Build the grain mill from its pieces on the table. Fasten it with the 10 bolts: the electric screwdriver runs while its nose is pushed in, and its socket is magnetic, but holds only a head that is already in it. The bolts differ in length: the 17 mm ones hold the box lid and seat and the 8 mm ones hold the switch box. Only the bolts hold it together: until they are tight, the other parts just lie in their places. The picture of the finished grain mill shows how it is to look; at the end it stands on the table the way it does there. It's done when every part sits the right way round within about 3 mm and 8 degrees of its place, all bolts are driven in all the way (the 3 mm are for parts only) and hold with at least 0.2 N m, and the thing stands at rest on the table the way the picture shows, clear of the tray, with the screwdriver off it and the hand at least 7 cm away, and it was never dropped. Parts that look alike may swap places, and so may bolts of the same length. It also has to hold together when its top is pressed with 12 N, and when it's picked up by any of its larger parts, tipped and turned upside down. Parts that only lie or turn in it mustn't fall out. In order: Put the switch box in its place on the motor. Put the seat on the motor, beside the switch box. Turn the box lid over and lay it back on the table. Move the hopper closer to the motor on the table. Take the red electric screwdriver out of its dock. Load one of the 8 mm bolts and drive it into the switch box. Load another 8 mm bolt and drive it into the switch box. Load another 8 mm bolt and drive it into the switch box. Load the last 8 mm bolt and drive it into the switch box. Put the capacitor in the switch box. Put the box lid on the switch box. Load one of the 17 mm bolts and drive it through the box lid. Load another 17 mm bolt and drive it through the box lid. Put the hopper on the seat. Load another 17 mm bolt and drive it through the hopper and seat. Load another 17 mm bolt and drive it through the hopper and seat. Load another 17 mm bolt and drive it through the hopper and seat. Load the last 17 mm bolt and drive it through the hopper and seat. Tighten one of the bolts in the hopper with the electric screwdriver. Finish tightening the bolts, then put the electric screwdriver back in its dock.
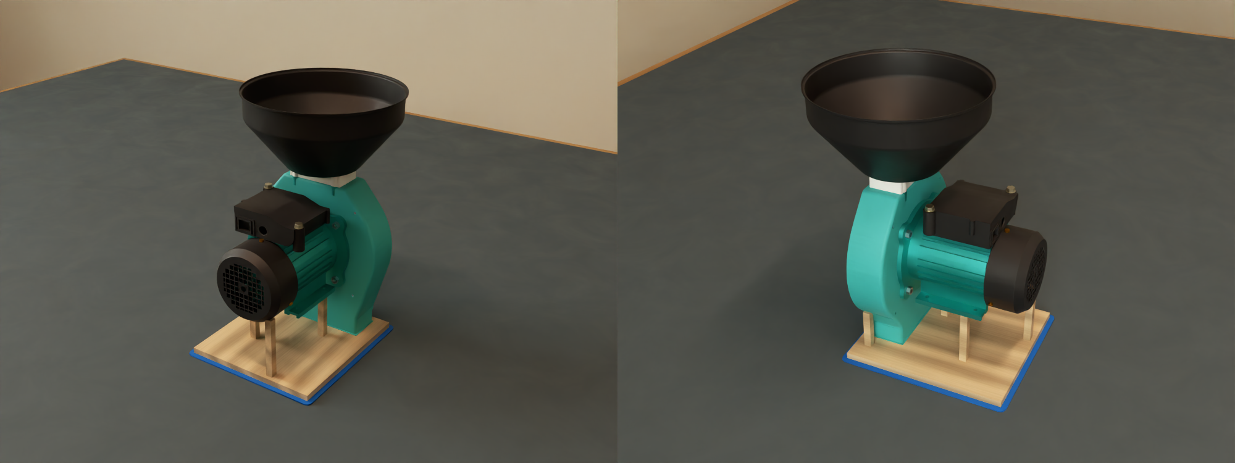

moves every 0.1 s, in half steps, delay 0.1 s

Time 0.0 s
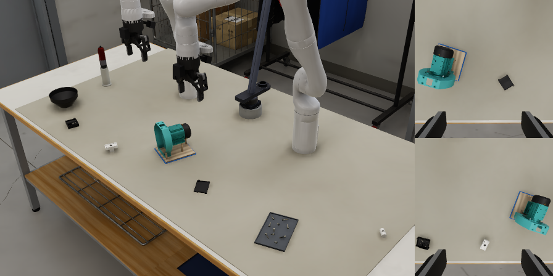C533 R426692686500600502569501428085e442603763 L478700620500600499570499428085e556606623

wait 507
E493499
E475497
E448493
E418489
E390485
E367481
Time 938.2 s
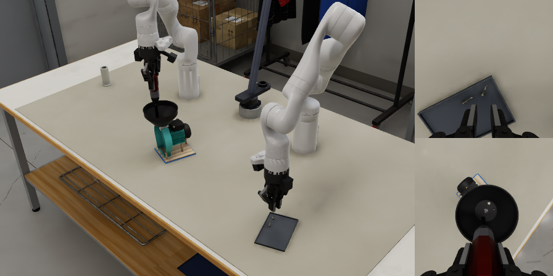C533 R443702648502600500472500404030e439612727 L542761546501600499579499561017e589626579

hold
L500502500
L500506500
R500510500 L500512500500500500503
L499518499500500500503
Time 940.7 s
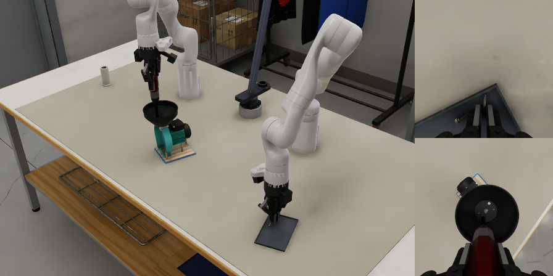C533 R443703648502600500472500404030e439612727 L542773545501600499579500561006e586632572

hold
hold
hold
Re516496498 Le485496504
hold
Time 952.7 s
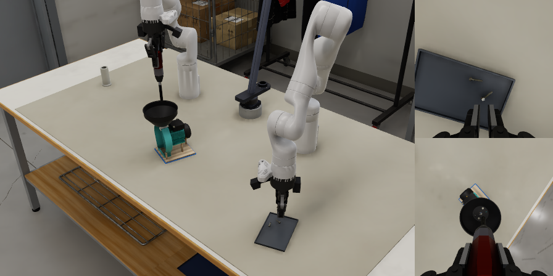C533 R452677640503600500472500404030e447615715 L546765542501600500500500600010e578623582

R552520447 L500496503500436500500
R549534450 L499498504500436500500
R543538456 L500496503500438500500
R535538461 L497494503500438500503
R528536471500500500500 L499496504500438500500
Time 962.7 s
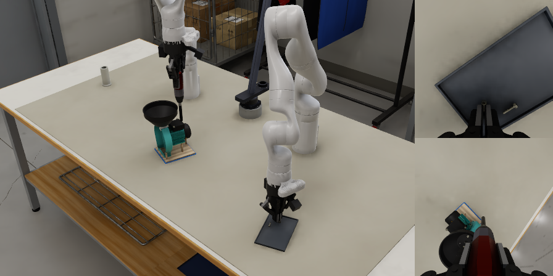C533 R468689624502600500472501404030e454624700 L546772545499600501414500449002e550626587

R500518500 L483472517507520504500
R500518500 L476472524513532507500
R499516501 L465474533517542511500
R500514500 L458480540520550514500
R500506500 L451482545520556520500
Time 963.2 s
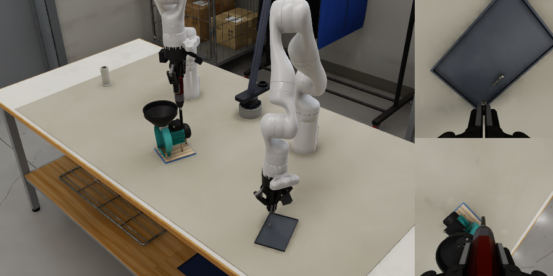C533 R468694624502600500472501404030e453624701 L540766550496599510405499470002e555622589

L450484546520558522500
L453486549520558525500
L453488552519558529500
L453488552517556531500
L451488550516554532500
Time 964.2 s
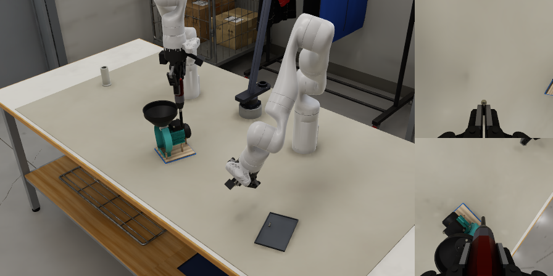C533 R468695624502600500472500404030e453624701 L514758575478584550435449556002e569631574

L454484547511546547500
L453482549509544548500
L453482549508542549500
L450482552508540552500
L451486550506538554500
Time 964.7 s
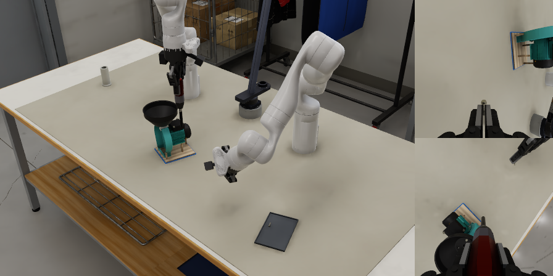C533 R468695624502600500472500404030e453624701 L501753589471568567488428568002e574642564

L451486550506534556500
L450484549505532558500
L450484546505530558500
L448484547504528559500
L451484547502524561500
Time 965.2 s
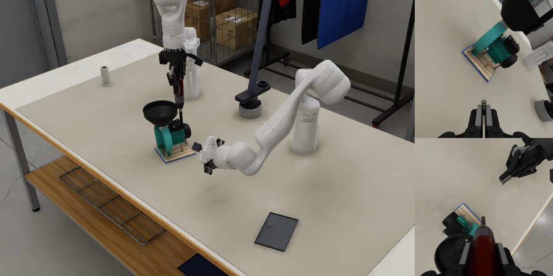C533 R468695624502600500472500404030e453624701 L487748602465549580545434560002e577660553

L455484549502522561500
L457484547502520561500
L455484546502518561500
L457486544502514558500
L461486537501508551500
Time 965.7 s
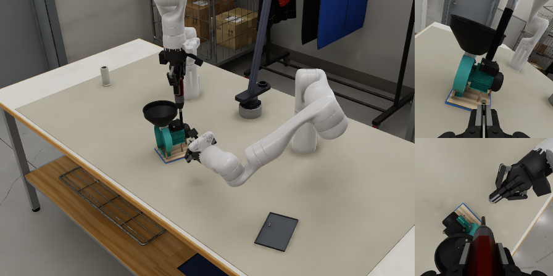C533 R468695624502600500472500404030e453624701 L475744614462527588584470545002e576684545

L469488532501506540500
L478490523500504531500
L487496513502502518500
L494498503
hold
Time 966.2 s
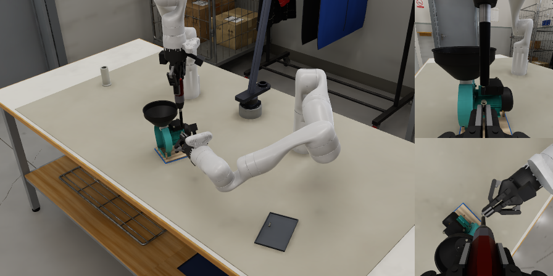C533 R468695624502600500472500404030e453624701 L468741622460513591592500540002e574701544

hold
hold
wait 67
L500496500
L501492499
L501488499
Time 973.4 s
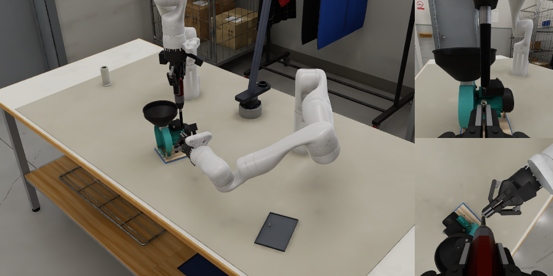C533 R468695624502600500472501404030e453624701 L468740622460513591591500540002e574701544

L503486500
L501484501
L501484501
L500484500
R500498500500504500500 L501488501
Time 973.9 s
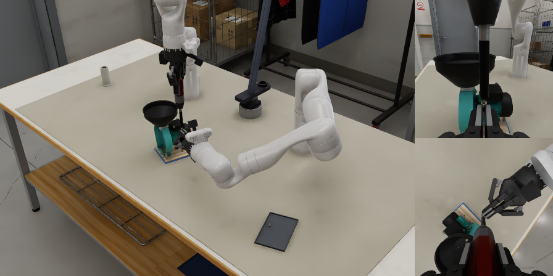C533 R468695624502600500472501404030e453624701 L468736622460513591591500540002e574698544

R500498500500508500500 L500492500
R500498500500514500500 L500496500
R500498500500522500500
R500500500500530500500 L500498500
R500500500500534500500
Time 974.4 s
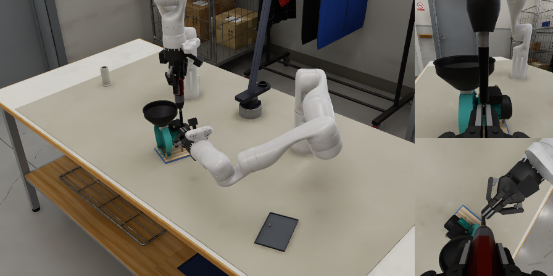C533 R468695624502600500460501408030e453624701 L469735621460513591591500540002e575697544

R500500500500534500500
R500500500500536500500
R501500501500536500500
R501500501499536501500
R500500500500536500500
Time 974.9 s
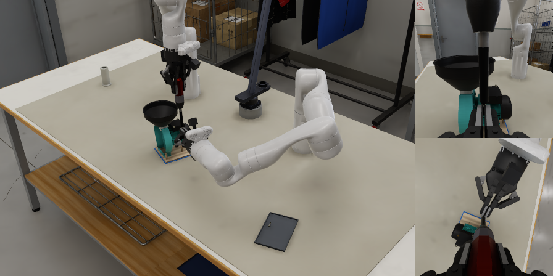C533 R468695624502600499433501426030e455623701 L469735622460513591591500540002e575697544

R500500500500536500500
R499500499500536500500
R500500500500536500500
R500500500500536500500
R500502500500536500500
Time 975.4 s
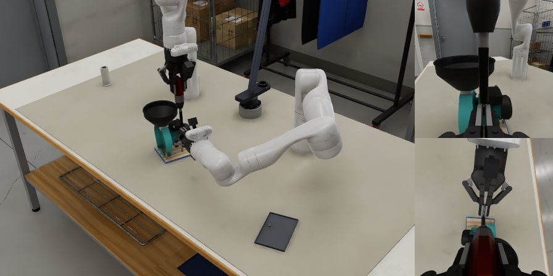C533 R468695624502600499412501452030e457623702 L469735622460513591591500541002e575696544

R500500500501536501500 L500498500500500500500
R500500500501534501500
R500500500500532500500
R500498500499526501500 L500498500
R501498501499518501500
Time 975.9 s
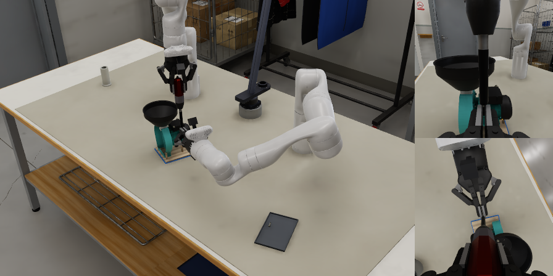C533 R468695624501600498402501481030e459622702 L468735622460513591591500541002e575696544

L500496500
R499498499500500500500 L500496500
R499500499500496500500 L500496500
R500502500500494500500
R500500500500494500500
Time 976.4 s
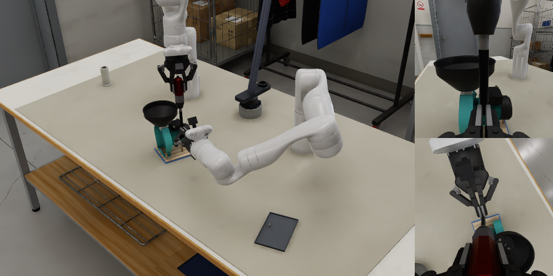C533 R468695624501600498401500485030e460622702 L468734621460514591591500541002e575696544

hold
hold
R500502500
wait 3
Re513496501 Le508526497
hold
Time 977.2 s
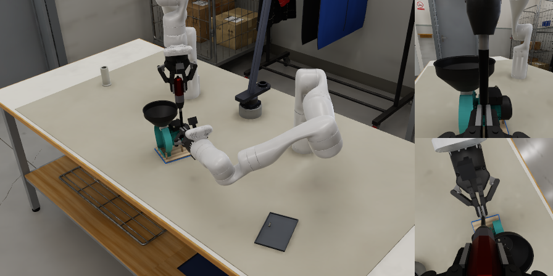C533 R468695624501600498401500483030e460622702 L468734622460513591591500541002e575696544

hold
hold
hold
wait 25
L500498500500500500507
hold
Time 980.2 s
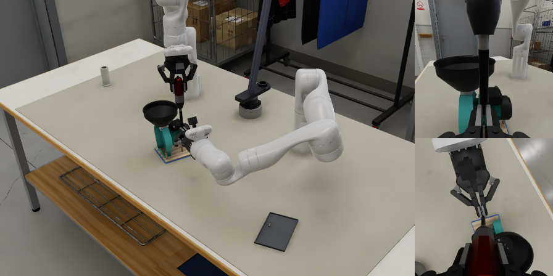C533 R468695624501600498401500483030e461622702 L468734622460513591591500541002e576699543

L500500500500500500506
hold
L500500500501500501503
hold
L501502496
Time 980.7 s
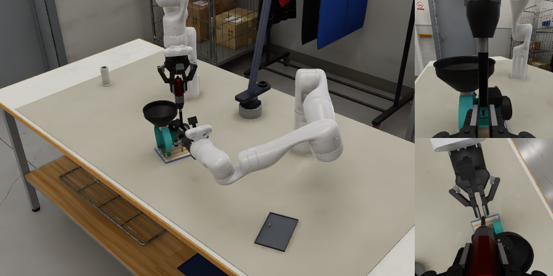C533 R468695624501600498401500483030e461622702 L468734622460513591591500540011e576699543

L503502491
R500494500 L507500484499500499500
R500488500 L512496476497500494500
R499480501500496500500 L519492466494498489504
R494468506500490500500 L528488457488496480500
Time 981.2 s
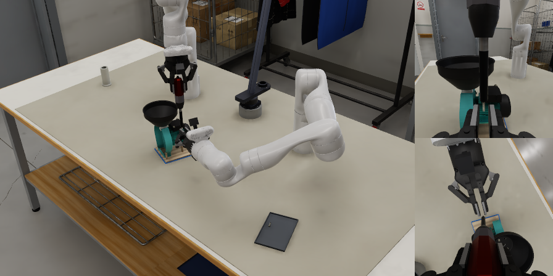C533 R468694624501600498401500483030e461622702 L470734619460514591591499541011e577697543

R487458510500480500500 L533482451483496469508
R479444516500470500500 L538474453477494458500
R472440520500460500500 L539474457474488452505
R472446523500454500500e470494513 L538472464472486454500
R472454523500452500500 L533476468474486458505
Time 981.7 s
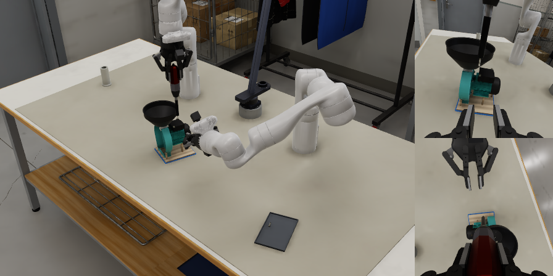C533 R464683627501600498407500462030e459621704 L478729607463540584585479548024e582668550

R469466523500452500500e462496513 L532476470474486461500
R468474525500452500500 L532478470474482461500
R468484524501452499500 L532478470473480462505
R469494526501450499500e466490526 L535476467470478462500
R466506526500448500500 L538474464468476461505
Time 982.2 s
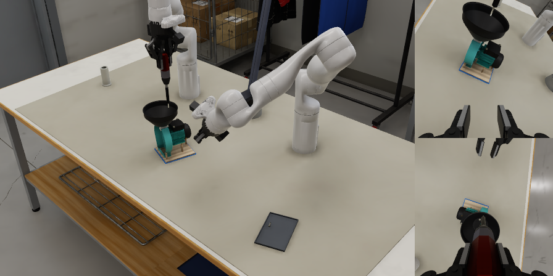C533 R456675633502600499433500426030e451619708 L487724599471570566566465567035e581637568

R471522524500452500500 L540470461466472461500
R476534522500458500500 L543470458463468461504
R480546517500468500500 L543468456460464464500
R485554513500478500500 L542468457458462465504
R493556507500488500500 L539468460460464469500
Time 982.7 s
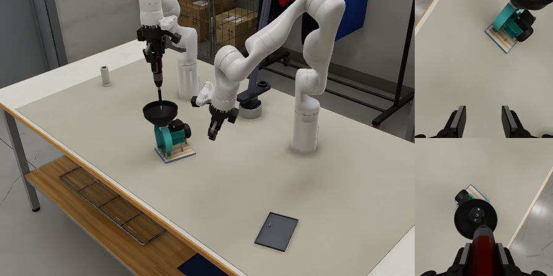C533 R449682639502600499467500406030e443615717 L498716588485593534532472590044e577614595

R496550501 L533470466464470476500
R499540499 L528478471470476482500
R499530501 L522484477476482488500
R501518501 L513492487484488493500
L506498494493496496505
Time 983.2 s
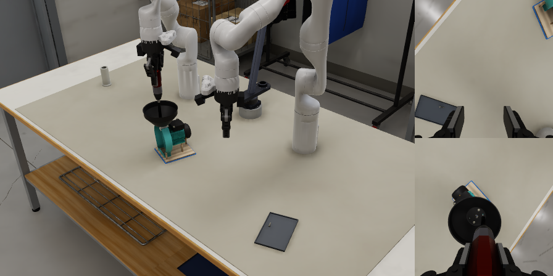C533 R448694639502600500472500404030e440615719 L507710579499600503504497600049e574606613

hold
L500500500
L500500500500500500497
hold
hold
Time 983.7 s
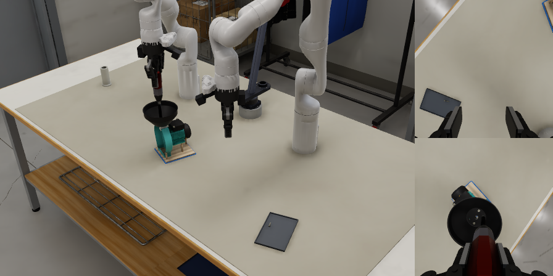C533 R448695640502600499472500404030e440615719 L507709578501600500502500600053e574605615

hold
hold
hold
hold
hold
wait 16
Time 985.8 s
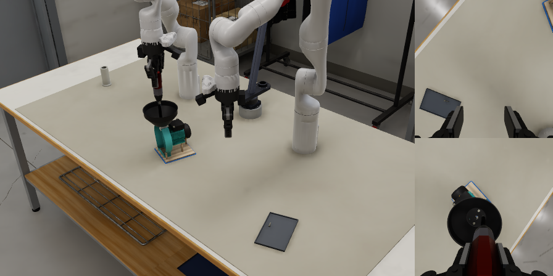C533 R448695639502600499472500404030e440615719 L507709578501600500502500600050e574605615

hold
hold
hold
hold
hold
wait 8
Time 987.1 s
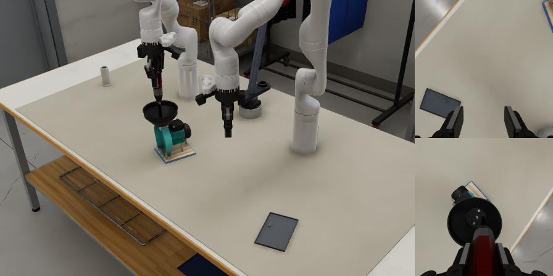C533 R448695639502600499472500404030e440615719 L507709578501600500502500600050e574605615

hold
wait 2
R500500500
R500502500
R499504501
R499508501
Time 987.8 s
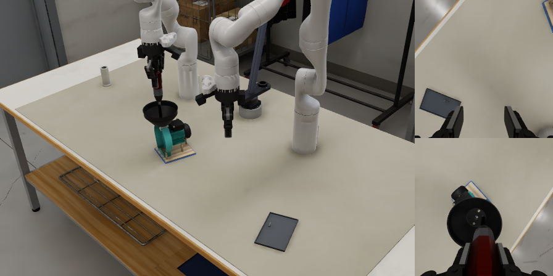C533 R448696640502600499472500404030e440615719 L507709578501600500502500600050e574605615

R499510501
R499510501
R499510501
R499508499
R500506500
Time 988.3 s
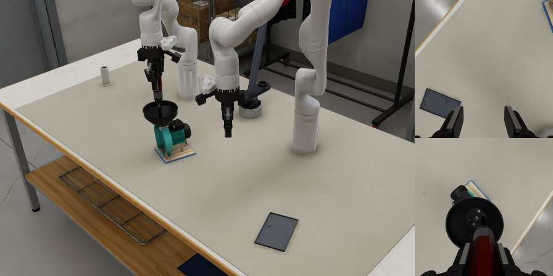C533 R448699640502600499472500404030e440615719 L507709578501600500502500600050e574605615

hold
R500500500
R500498500
hold
hold
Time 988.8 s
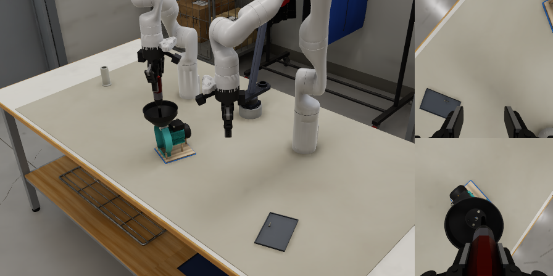C533 R448700640502600499472500404030e440615719 L507709578501600500502500600050e574605615

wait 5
R500500500
R500504500
R500506500
R500508500
R500508500
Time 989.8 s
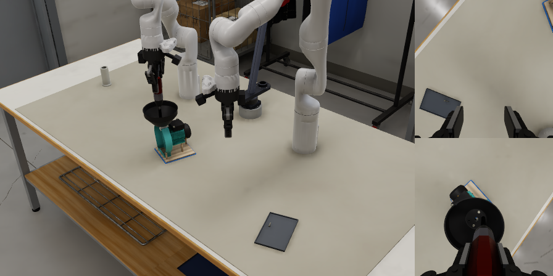C533 R448701640502600500472500404030e440615719 L507709578501600500502500600050e574605615

R500510500
R500514500
R500516500
hold
R500514500
